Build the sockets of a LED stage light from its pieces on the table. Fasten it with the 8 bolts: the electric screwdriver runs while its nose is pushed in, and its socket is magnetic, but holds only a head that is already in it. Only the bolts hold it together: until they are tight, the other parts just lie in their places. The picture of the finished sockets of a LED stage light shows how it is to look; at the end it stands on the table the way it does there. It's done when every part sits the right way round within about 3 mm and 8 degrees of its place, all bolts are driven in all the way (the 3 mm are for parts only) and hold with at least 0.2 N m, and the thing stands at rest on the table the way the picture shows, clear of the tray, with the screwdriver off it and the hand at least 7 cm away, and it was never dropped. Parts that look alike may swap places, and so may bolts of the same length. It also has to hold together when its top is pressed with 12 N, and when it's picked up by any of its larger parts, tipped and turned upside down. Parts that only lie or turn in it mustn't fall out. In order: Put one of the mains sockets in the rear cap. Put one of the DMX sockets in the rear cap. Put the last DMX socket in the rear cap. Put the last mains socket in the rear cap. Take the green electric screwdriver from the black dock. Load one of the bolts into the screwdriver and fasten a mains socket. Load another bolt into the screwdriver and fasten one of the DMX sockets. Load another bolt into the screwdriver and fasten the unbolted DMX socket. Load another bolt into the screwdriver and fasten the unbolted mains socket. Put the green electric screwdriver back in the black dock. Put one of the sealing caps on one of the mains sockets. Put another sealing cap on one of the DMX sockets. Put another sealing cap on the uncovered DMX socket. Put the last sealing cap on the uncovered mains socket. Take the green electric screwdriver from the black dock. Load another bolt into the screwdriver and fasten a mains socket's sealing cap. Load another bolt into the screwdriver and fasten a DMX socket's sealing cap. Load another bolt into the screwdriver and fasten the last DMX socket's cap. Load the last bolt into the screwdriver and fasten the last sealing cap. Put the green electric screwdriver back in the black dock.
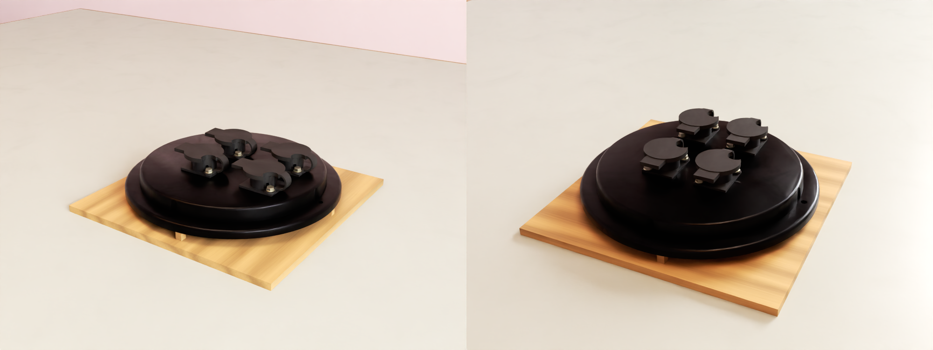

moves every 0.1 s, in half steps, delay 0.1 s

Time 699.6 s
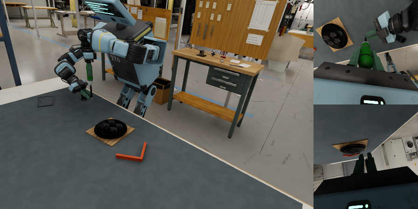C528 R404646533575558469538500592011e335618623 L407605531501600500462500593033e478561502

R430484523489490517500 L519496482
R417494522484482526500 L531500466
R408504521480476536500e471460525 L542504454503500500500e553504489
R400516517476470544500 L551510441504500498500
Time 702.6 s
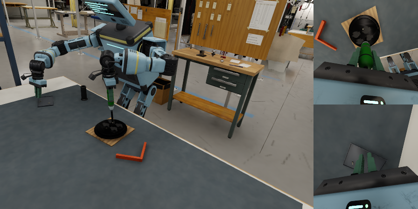C528 R310665553492598484410500544011e320599637 L447621486503600509462493592033e520573501

hold
L499498501
L496496502
hold
L497496500
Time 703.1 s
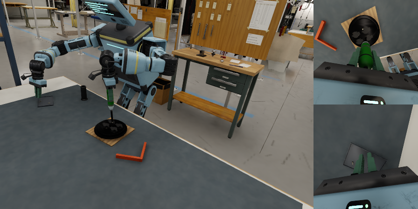C528 R310665553492598484410500544011e320599637 L447621486503600509462493592033e520573501

hold
L499498501
L499498501
hold
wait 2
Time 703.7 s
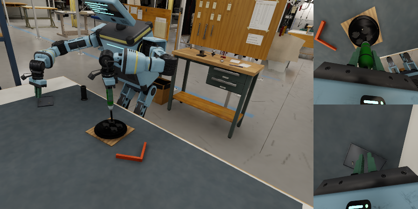C528 R310665553492598484410500544011e320599637 L446621486503600509462493592033e519573501

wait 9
L500500500
L500502500
L500504500
L500504500
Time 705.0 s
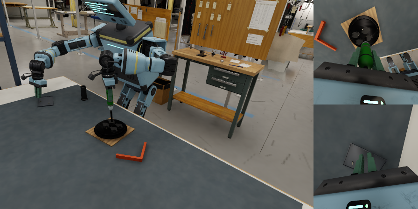C528 R310665553492598484410500544011e320599637 L446621486503600509462493592033e519573501

L500504500
L500504500
L500504500
L500504500
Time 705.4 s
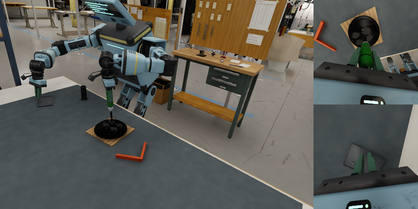C528 R310665553492598484410500544011e320599637 L446623486503600509462493592033e519573501

L500504500
L500504500
L500504500
L500504500
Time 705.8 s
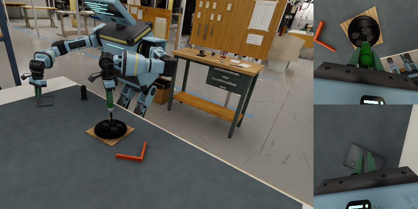C528 R310665553492598484410500544011e320599637 L446624486503600509462493592033e519574501

L500504500
L500504500
L500502500
L500502500
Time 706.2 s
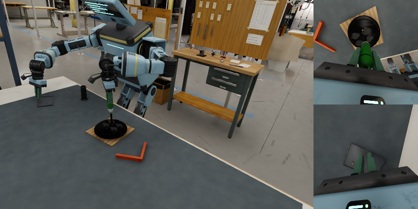C528 R310665553492598484410500544011e320599637 L446625486503600509462493592033e519575501

L500504500
L500504500
L500498500
hold
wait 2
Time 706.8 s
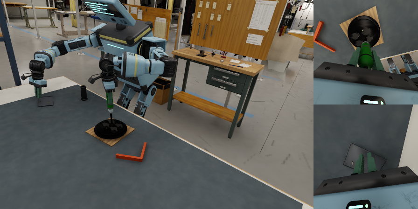C528 R310665553492598484410500544011e320599637 L446626486503600509462493592033e519575501

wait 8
L500498503
L500498508496500502500
L502498513493500502500
L502500513493500502500
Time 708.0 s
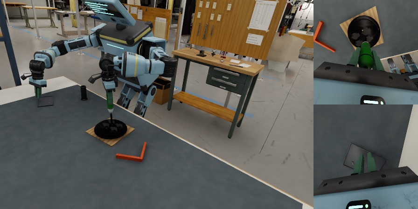C528 R310665552492598484410500544011e320599637 L446625487503600507462495592033e521575501

L503500511493500502500
L505500513493500502500
L508500512496500502500
hold
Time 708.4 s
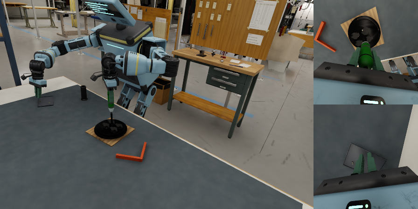C528 R310665553493598484410500544011e320599637 L447625490501600500462500593033e523575502

L500500503501500499500
L493500502
L492500500
L494502500
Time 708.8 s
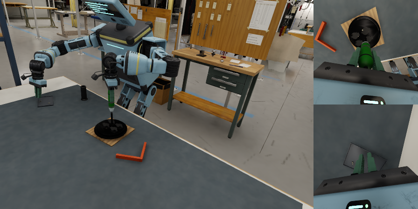C528 R310665553492598484410500544011e320599637 L447625490502600500462501593033e522575501

L499502499
L503500497
L505500494
hold
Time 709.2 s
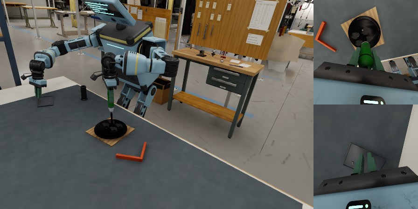C528 R310665553492598484410500544011e320599637 L447625490501600501462500593033e523575501

L501500499
L500500503
L499500504
hold
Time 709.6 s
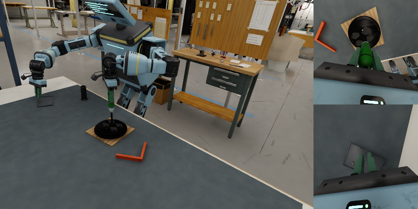C528 R310665553492598484410500544011e320599637 L447625490501600500462500593033e523575502

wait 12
L500502500
L499504499
L499506499
L500508500
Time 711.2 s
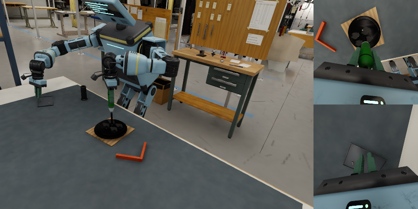C528 R310665553492598484410500544011e320599637 L447626490501600500462500593033e522575501

L500508500
L500508500
L500508500
hold
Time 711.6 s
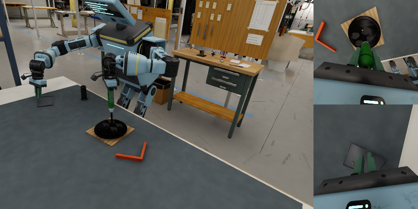C528 R310665553492598484410500544011e320599637 L447626490501600500462500593033e522575501

L500508500
hold
L500508500
hold
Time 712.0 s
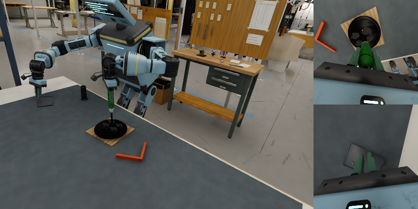C528 R310665553492598484410500544011e320599637 L447626490501600500462500593033e522575501

hold
hold
L500508500
hold
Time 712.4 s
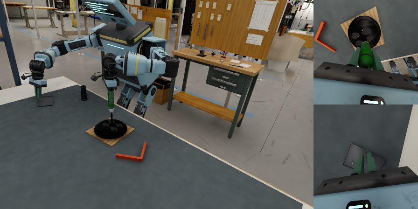C528 R310665553492598484410500544011e320599637 L447626490501600500462500593033e522575501

L499506499
hold
hold
L501508499
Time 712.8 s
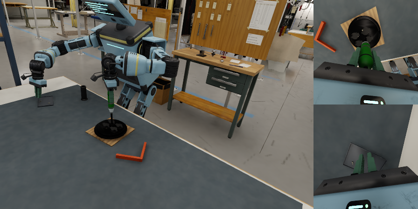C528 R310665553492598484410500544011e320599637 L447626490502600500462500593033e522575501

hold
hold
hold
hold
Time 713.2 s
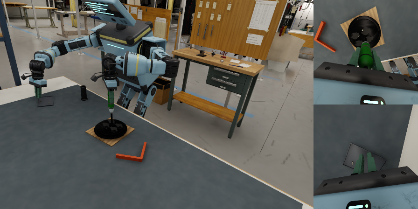C528 R310665553492598484410500544011e320599637 L447627490501600501462500593033e522575501

hold
hold
L500508500
hold
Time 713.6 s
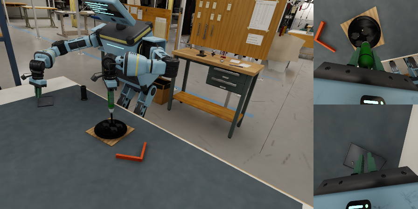C528 R310665553492598484410500544011e320599637 L447627490501600501462500593033e522575501

hold
hold
hold
L499508499
